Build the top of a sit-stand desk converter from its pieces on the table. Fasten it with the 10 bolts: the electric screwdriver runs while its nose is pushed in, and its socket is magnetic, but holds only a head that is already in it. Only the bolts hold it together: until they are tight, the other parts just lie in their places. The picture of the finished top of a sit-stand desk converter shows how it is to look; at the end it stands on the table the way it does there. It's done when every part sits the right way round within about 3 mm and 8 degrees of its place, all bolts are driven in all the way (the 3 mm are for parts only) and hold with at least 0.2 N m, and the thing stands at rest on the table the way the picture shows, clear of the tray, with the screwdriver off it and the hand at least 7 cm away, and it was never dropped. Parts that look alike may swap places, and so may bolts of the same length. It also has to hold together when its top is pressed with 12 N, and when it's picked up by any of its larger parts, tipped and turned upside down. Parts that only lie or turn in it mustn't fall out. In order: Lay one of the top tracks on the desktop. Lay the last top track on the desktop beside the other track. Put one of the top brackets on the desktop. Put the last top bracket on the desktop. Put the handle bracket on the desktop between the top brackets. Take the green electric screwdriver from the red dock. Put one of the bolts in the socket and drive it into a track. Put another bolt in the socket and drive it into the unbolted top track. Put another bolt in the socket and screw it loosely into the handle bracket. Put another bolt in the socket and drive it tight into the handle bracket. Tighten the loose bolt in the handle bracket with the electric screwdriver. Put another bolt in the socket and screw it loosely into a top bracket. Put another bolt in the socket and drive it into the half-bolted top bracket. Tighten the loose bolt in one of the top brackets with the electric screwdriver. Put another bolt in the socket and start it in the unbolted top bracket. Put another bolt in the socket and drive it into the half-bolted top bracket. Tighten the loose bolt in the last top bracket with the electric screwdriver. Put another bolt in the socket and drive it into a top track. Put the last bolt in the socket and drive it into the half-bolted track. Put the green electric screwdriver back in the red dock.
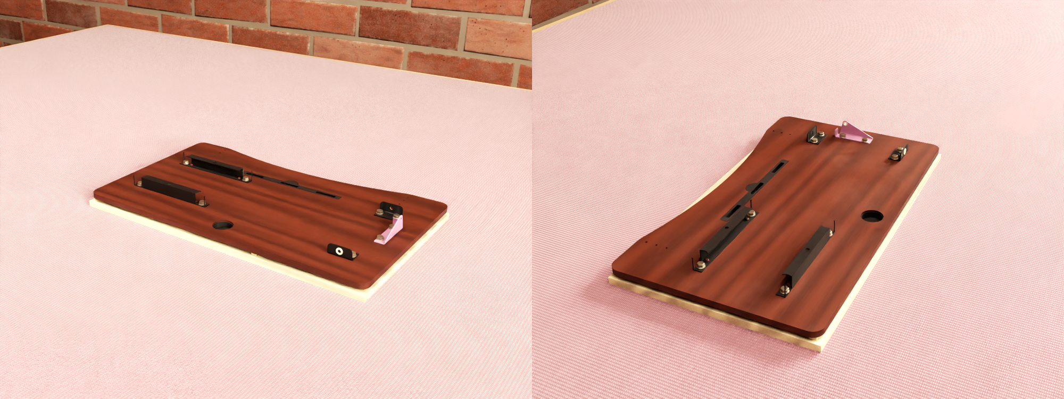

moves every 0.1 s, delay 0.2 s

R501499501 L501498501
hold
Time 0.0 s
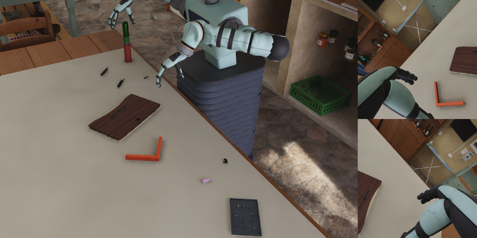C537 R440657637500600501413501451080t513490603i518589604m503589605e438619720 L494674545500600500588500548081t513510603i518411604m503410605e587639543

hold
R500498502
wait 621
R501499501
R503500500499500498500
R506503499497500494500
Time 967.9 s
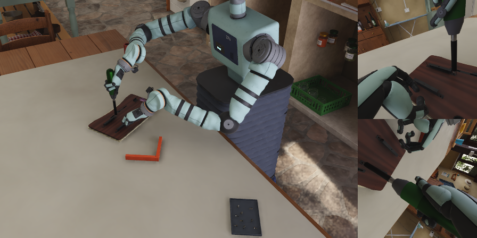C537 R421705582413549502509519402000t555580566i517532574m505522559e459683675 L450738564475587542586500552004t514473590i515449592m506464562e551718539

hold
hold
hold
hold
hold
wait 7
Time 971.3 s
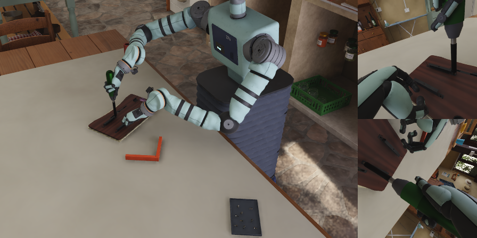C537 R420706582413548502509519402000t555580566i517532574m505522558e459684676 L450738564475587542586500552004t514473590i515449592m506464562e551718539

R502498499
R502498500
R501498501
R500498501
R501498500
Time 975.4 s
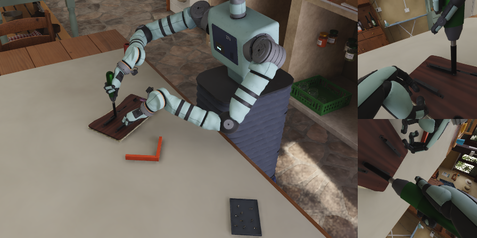C537 R420707581413548502509519402000t555580566i517532574m505522558e459685676 L450738564475587542586500552004t514473590i515449592m506464562e551718539

R502499500
R501500500
hold
Ri501498493
hold
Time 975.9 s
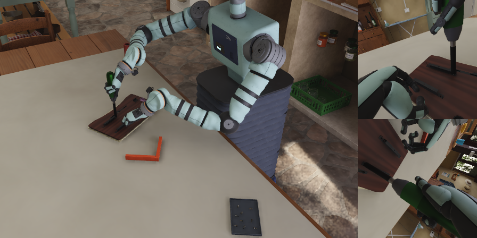C537 R420707581413548502509519402000t555580566i517532574m504521558e459685675 L450738564475587542586500552004t514473590i515449592m506464562e551718539

hold
hold
Ri500498493
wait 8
R500498501
R499498502
hold
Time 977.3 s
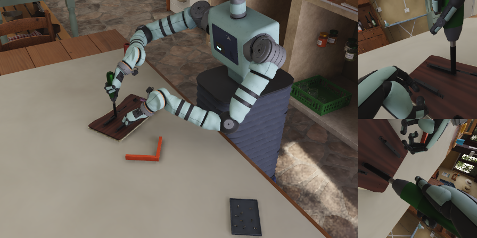C537 R420708581413549502509519402000t555580566i518531574m504521558e459685675 L450738564475587542586500552004t514473590i515449592m506464562e551718539

R502498500
R503498499
R501498500
R500498502
R501498500
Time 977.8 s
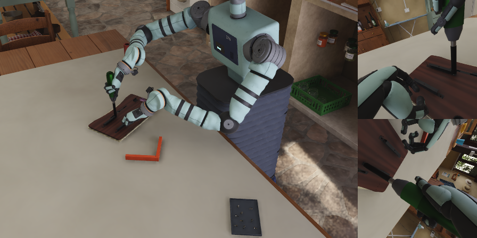C537 R420707581413549502509519402000t555580566i518531574m504521558e459685675 L450738564475587542586500552004t514473590i515449592m506464562e551718539

R501498498
R502498500
R502498502i500498493
R500498501
R500498499
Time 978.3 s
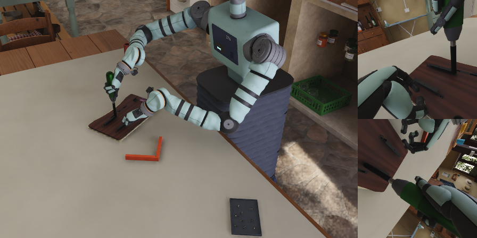C537 R420707581413549502509519402000t555580566i518531573m505521558e459685675 L450738564475587542586500552004t514473590i515449592m506464562e551718539

R502498500
R503498501
R501499501
R499499501
R500499500
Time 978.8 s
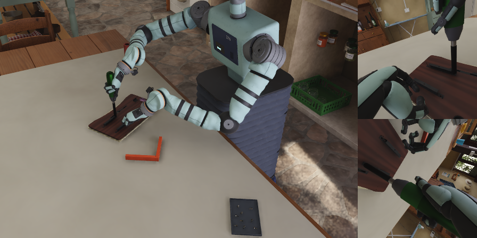C537 R420707581413549502509519402000t555580566i517531573m505521558e459685676 L450738564475587542586500552004t514473590i515449592m506464562e551718539

R501500500 L501499500
hold
hold
R501499500
hold
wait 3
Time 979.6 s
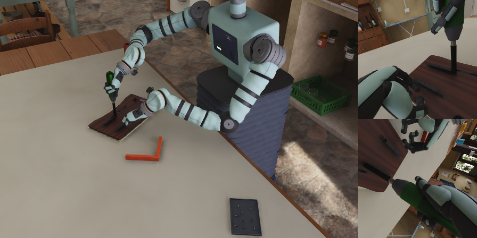C537 R420708581413549502509519402000t555580566i517531573m504521558e459685675 L450738564475587542586500552004t514473590i515449592m506464562e551718539

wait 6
R502498500
R503496500
hold
hold
R501497501
hold
hold
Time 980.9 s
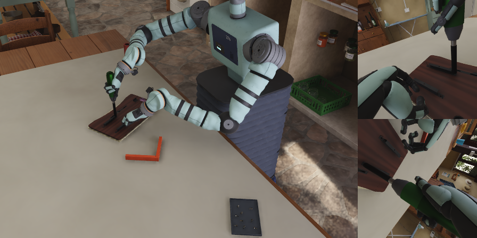C537 R420707581413549502509519402000t555580566i517531573m504521558e459685675 L450738564475587542586500552004t514473590i515449592m506464562e551718539

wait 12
R502497500
R504497499
R504497498
R503498499
R502499500
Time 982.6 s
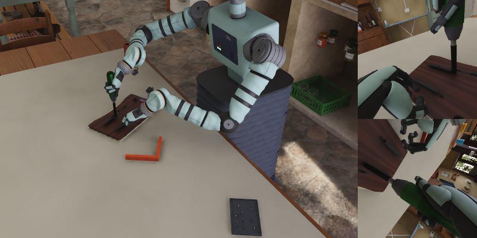C537 R421707581413548502509519402000t555580566i517531573m505521558e459685675 L450738564475587542586500552004t514473590i515449592m506464562e551718539

R502500500
R501500500
hold
hold
hold
